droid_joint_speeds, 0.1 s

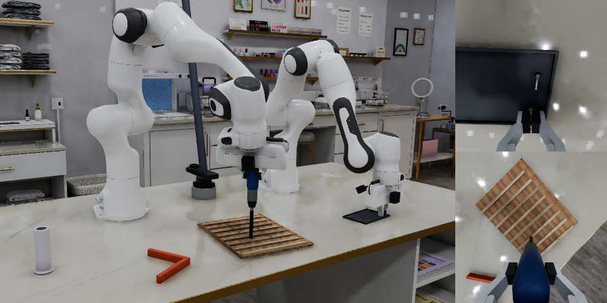R joints 22 8 -3 126 23 56 -127, 532 -151 214, -23 26 -94, 76 65 -1, 34. L joints 27 33 -27 134 43 21 -29, 545 419 15, 0 0 -100, -16 99 0, 2. Camera 1574 -923 509, -82 54 -17, 55 84 1

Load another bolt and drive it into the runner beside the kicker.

[0.00, 0.00, 0.00, 0.00, 0.00, 0.00, 0.00, 1.00, 0.00, 0.00, 0.00, 0.00, 0.00, 0.00, 0.00, 0.96]
